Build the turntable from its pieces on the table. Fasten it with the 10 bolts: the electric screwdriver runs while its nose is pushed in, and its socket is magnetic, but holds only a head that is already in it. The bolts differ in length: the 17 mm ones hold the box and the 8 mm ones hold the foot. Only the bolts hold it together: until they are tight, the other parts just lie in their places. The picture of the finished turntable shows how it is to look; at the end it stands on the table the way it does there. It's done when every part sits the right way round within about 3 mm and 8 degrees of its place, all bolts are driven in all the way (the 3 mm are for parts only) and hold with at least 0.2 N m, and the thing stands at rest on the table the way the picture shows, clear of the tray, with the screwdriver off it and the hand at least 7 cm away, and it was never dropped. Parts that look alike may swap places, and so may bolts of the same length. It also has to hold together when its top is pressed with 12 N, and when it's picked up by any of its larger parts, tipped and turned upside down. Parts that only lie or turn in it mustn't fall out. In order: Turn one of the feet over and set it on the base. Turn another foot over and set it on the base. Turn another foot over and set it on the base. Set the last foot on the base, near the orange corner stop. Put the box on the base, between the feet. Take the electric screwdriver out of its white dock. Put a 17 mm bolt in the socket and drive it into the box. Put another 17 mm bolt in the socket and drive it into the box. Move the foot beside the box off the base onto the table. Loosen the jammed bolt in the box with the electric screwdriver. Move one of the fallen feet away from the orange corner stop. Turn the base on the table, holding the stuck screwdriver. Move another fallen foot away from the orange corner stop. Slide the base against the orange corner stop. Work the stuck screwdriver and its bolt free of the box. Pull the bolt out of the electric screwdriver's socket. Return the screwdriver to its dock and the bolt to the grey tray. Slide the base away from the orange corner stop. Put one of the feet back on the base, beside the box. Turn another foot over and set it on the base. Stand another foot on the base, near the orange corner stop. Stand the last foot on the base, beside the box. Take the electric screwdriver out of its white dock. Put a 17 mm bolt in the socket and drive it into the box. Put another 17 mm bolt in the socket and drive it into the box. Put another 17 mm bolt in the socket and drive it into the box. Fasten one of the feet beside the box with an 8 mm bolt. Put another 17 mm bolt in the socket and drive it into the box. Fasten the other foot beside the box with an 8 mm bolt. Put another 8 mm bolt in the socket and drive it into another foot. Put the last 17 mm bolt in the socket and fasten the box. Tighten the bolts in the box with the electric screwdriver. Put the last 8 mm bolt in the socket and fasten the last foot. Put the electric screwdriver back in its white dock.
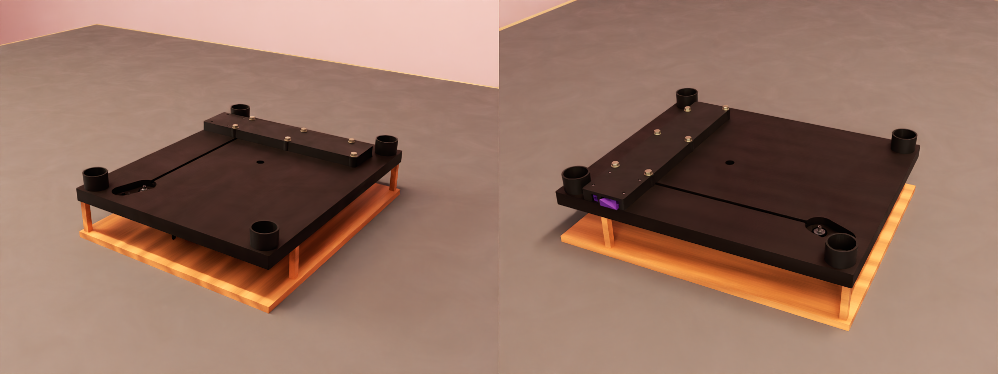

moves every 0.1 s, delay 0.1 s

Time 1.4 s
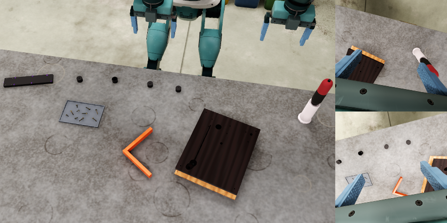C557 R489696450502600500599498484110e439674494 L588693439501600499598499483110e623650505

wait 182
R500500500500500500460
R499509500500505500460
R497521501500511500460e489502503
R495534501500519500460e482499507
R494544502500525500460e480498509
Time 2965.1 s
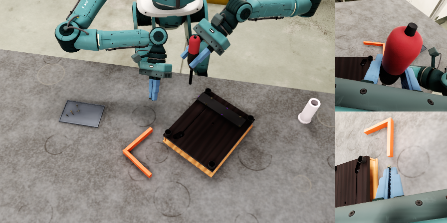C557 R494746421490566425415534541002e422707458 L511699420429550451442499582034e615692481

R536491508489476520500e533467486 L489507495499499500500
R537492509489476520500e534473490 L497509498
R534495508490478519500e534473493 L500508500e500503500
R528494505492482515500 L501503501
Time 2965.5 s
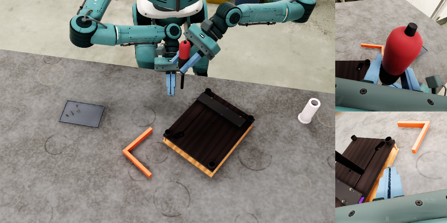C557 R508744425500553415401512508002e433697453 L508702418429550450442500581034e613694479

R521496504495487511500e519484498 L501504502
R511501502498493506500 L500506500
R503499500
hold
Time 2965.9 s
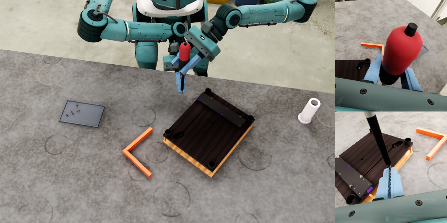C557 R515742426507547412400498491002e442690452 L508704419429550450442500581034e613694480

hold
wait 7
L500500501
L501502501
L501503501
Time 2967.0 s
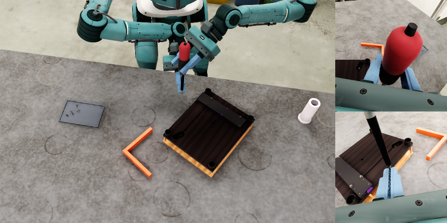C557 R515742426507547412400498491002e442690452 L508704419430550450442500581034e614694480

L500503501
L500502500
L500502500
hold
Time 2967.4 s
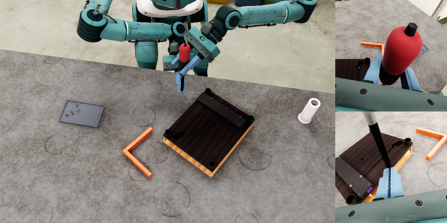C557 R515742426507547412400498491002e442690452 L508705419429550450442500581034e614695480

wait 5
R500498500499500500500
L500502500
L501504500
L501506500
L500508500
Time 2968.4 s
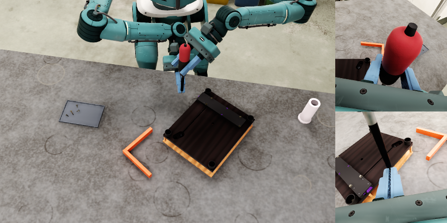C557 R515743426507547412400498491002e442690452 L509706419429549449442500581034e614696480

hold
L499505500
L500504501
L500504501
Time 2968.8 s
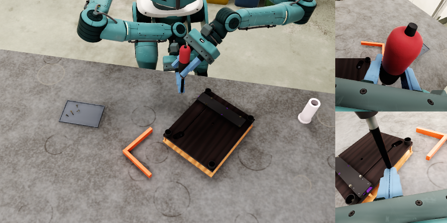C557 R515743426507548412400498491000e442690452 L509707419429549449442500581034e614696480

R500498500496500499500
R500498500491500499500e508500499
R500498499487500499500e515494499 L499504501
R500498499486500498500e518492500
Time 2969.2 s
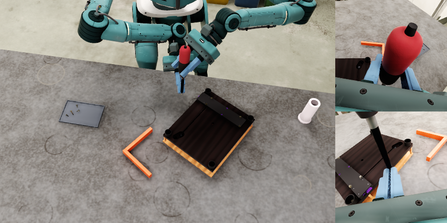C557 R515743426507540409400498491001e445689452 L509707419429549449442500581034e614696480

R500498499487500498500e523488501 L500504501
R500498499487500499500e532480503
R500497499486500499500e538478506 L500503501
R500498499487501499500e537484507
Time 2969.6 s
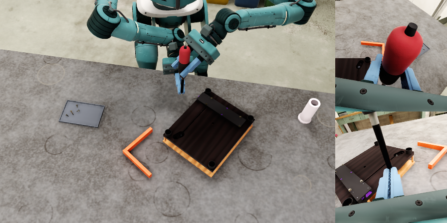C557 R515743426508523403400499491002e454684452 L509707419429549449442500581034e614696480

R499497498487501498500e535490508
R499497498486500498500e533496508
R500497499489500499500e524500506 L500502501
L501499501
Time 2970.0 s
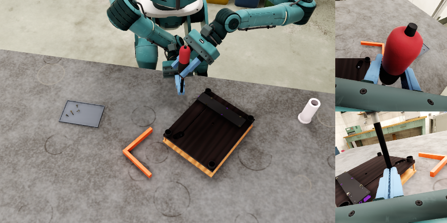C557 R515743425508504400400499492002e470680456 L508708419429549449442500581034e614697480

L500498501
hold
hold
hold
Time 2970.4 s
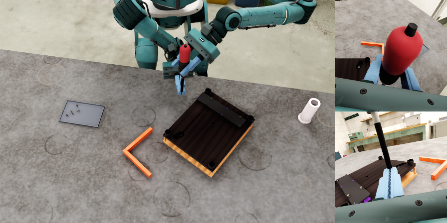C557 R515742425508500400400499492002e472680456 L509707419429549449442500581034e614696480

hold
hold
hold
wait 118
R500500500499500500514
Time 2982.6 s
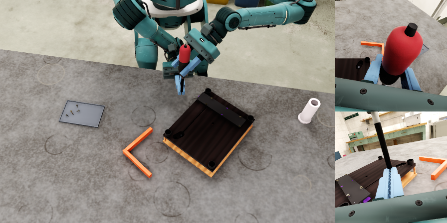C557 R515742425508500400400499492002e472680456 L509707419429549449442500581034e614696480

R500500500499500500509
R500499500
hold
hold
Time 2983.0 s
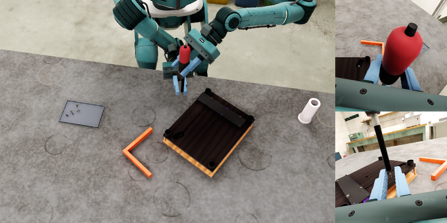C557 R515742425508499400400499492016e472680456 L509707419430550450442500581034e614696480

hold
hold
hold
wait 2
R499500505 L501493500
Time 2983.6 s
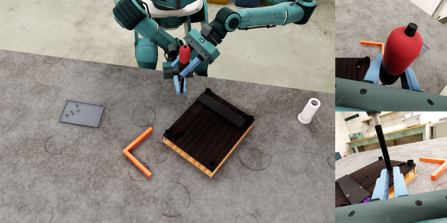C557 R515742425508499400400499492011e472680456 L509707419429550450442500581034e614696480

R498500514 L501483500
R497501520 L509480496500495499500
R498500519 L523487490500486499500
R499500513 L537497483500478500500
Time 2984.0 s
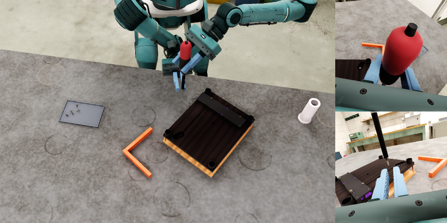C557 R514742431508499400400499492011e474682456 L512701418433551446437500578034e615693481

R500500506 L546505479500473501500e512498511
L550508477500470500500
L551508477500469500500
L548508480500471500500
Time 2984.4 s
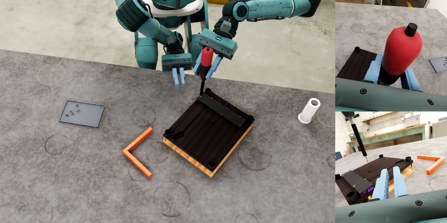C557 R514742433508499400400499492011e474682456 L530703409456550425414500550034e619692484

L543509483500474500500e501500501
L531511488500482500500
L515513494500491499500
L504513498
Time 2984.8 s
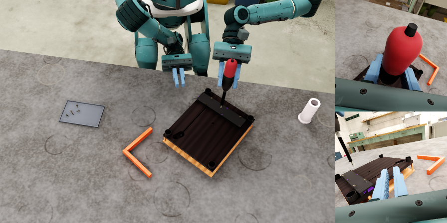C557 R514742433508499400400499492011e474682456 L549708402488550414401500514034e620694485

L499509500
L499505501
L500505500
L500505500
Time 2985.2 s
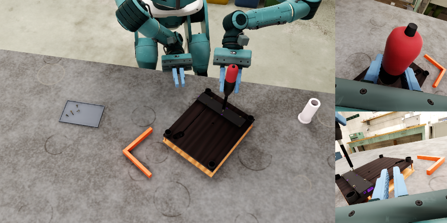C557 R514742433508499400400499492011e474682456 L549712402489550414401501513034e620696485

L500505500
L500504501
hold
hold
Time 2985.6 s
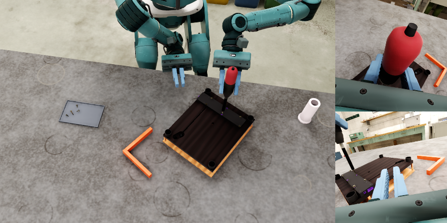C557 R514742433508499400400499492011e474682456 L549714402489550414401501513034e620697485

hold
hold
hold
L500499500
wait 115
R500500500501499500500 L500498501
R504500495504496504500 L504492505500499501500
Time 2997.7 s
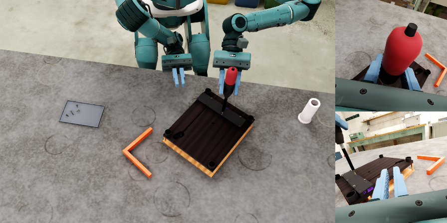C557 R514742433508500400400499492011e474682456 L549714402489550414401501513034e620697485

R508501489507493509500 L508486511
R512501483510489514500e489467507 L511485514500498500500
R514502479514485518500 L511489514500498500500
R515503478516484520500 L507498509
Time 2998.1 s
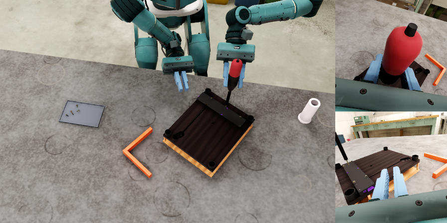C557 R518743426522518404405482475011e469669459 L554709407491550414401500511034e623695489

R516503479516484520500 L502505503
R516504478517484520500e470478505 L500507500
R515504479517483520500e467490500 L500506500
R513504480516483519500e477493501 L500505500
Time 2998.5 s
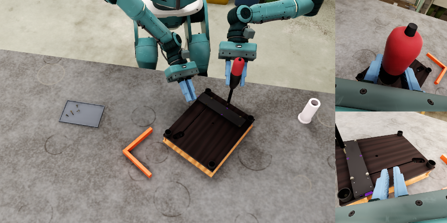C557 R525745417533549419423465447011e457659462 L554711408491550414401500511034e624696490

R513504481515484518500e494493504 L501505500
R513506483511488513500e506498502 L501505500
R512510484506493507500e510507497 L500505500
R508513487503496503500e505515492
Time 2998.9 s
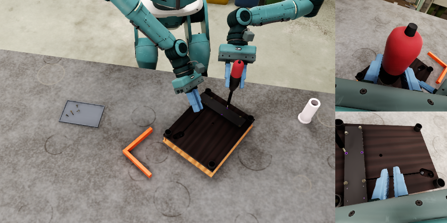C557 R530747409535567435441462429011e458659462 L555714408491550414401500511034e624697490

R506513490e498519489
R503510495500500500500e495518491 L500499501
R501508498
R500506500e494511495
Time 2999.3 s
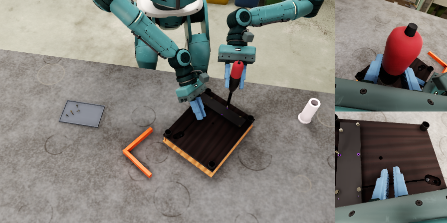C557 R531752406535569436442463428011e457666458 L555714408491550414401500511034e624698490

R500505501
Re497508496
hold
hold
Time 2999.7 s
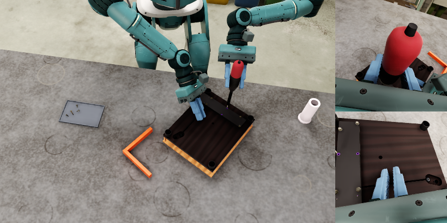C557 R531752406535568436442462428010e455668457 L555714408491550414401500511034e624697490

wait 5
R500506500
hold
hold
hold
L500501499
L500503499
L500504499
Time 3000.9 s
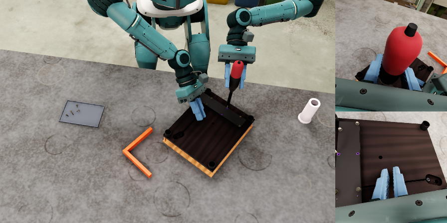C557 R531752406536568436442462428010e455668457 L555714408491550414401500511034e624698490

L500504499
L500503499
L500502499
hold
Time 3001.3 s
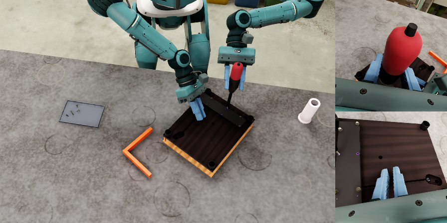C557 R531752406536568436442462428010e455668457 L555716407491550414401500511034e624699490

L500501499
hold
L500501500
hold
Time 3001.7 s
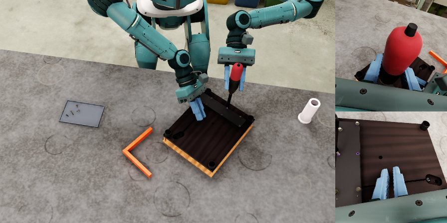C557 R531752406536568436442462428010e455668457 L555716407491550414401500511034e624699490

hold
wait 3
L500501499
L501503500
L501504500
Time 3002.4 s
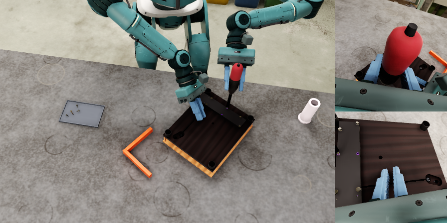C557 R531752406536568436442463428010e455668457 L555717407491550414401500511034e624699490

L500504499
L500504499
L500505500e500498500
L500507500
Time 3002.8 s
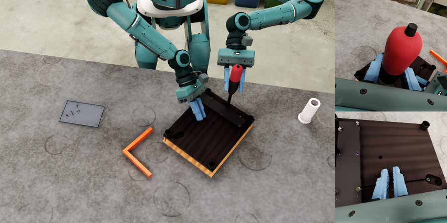C557 R531752406536568436442462428010e455668457 L555718408491550414401500511034e624699490

L500508499
L500508499
hold
L501507499
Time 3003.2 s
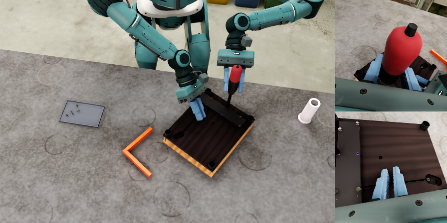C557 R531752406536568436442462428010e455668457 L554719408491550414401500511034e624699490

hold
hold
hold
hold
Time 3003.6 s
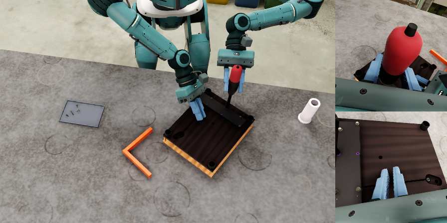C557 R531752406536568436442462428010e455668457 L555719408491550414401500511034e625700490

hold
hold
hold
L500507499
